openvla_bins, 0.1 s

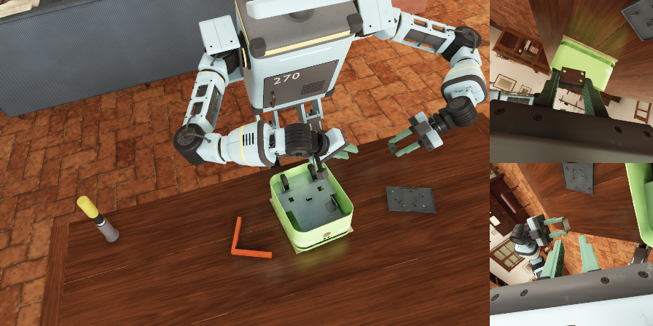R 302 -31 1060, 80 14 59, -57 49 66, 24. L 486 -51 1173, -76 49 42, 30 84 -45, 36. Base. Camera 1862, -13 -63 -77

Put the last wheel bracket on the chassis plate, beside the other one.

128 128 128 128 128 128 57 112 132 119 123 116 139 1 128 128 128
